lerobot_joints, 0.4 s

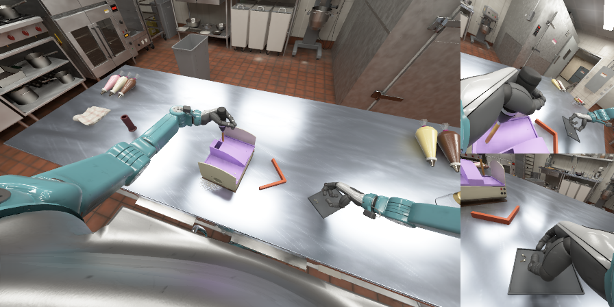R joints 80 46 -143 71 -135 -27 -104, 447 -284 33, -17 46 -87, 93 36 0, 2, tips 18 34 106, 18 60 108, 7 43 74. L joints 42 25 -25 51 118 -66 -15, 554 150 225, -27 -94 -22, -96 29 -5, 0, tips 15 -44 122, 21 -48 125, 5 -40 122. Torso joints 379. Base. Head 18 54. Camera 115 22 665, 55 18 -81, 31 -95 0
{"right_j1.pos": 79.5, "right_j2.pos": 46.5, "right_j3.pos": -142.5, "right_j4.pos": 71.4, "right_j5.pos": -135.4, "right_j6.pos": -26.9, "right_j7.pos": -103.8, "right_grip.pos": 2, "right_thumb_x.pos": 17.7, "right_thumb_y.pos": 34.3, "right_thumb_z.pos": 106.5, "right_index_x.pos": 18.1, "right_index_y.pos": 59.9, "right_index_z.pos": 107.7, "right_middle_x.pos": 6.6, "right_middle_y.pos": 43.2, "right_middle_z.pos": 73.5, "left_j1.pos": 41.5, "left_j2.pos": 24.9, "left_j3.pos": -24.9, "left_j4.pos": 50.8, "left_j5.pos": 118.4, "left_j6.pos": -66.4, "left_j7.pos": -15.4, "left_grip.pos": 0, "left_thumb_x.pos": 14.9, "left_thumb_y.pos": -43.7, "left_thumb_z.pos": 122.1, "left_index_x.pos": 21.3, "left_index_y.pos": -47.5, "left_index_z.pos": 124.7, "left_middle_x.pos": 4.8, "left_middle_y.pos": -40.1, "left_middle_z.pos": 121.6, "t1.pos": 378.8, "forward.pos": 0.0, "left.pos": 0.0, "turn_left.pos": 0.0, "pan.pos": 17.8, "tilt.pos": 54.4}

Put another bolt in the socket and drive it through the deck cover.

{"right_j1.pos": 79.5, "right_j2.pos": 46.5, "right_j3.pos": -142.5, "right_j4.pos": 71.4, "right_j5.pos": -135.4, "right_j6.pos": -26.9, "right_j7.pos": -103.8, "right_grip.pos": 2, "right_thumb_x.pos": 18.0, "right_thumb_y.pos": 34.1, "right_thumb_z.pos": 105.8, "right_index_x.pos": 18.0, "right_index_y.pos": 59.7, "right_index_z.pos": 107.6, "right_middle_x.pos": 6.6, "right_middle_y.pos": 43.3, "right_middle_z.pos": 73.3, "left_j1.pos": 41.2, "left_j2.pos": 25.2, "left_j3.pos": -25.0, "left_j4.pos": 51.9, "left_j5.pos": 118.1, "left_j6.pos": -65.8, "left_j7.pos": -14.8, "left_grip.pos": 0, "left_thumb_x.pos": 27.8, "left_thumb_y.pos": -74.5, "left_thumb_z.pos": 105.0, "left_index_x.pos": 17.3, "left_index_y.pos": -13.7, "left_index_z.pos": 100.7, "left_middle_x.pos": 5.2, "left_middle_y.pos": -33.4, "left_middle_z.pos": 117.1, "t1.pos": 378.9, "forward.pos": -0.2, "left.pos": 0.0, "turn_left.pos": 0.0, "pan.pos": 17.8, "tilt.pos": 54.4}
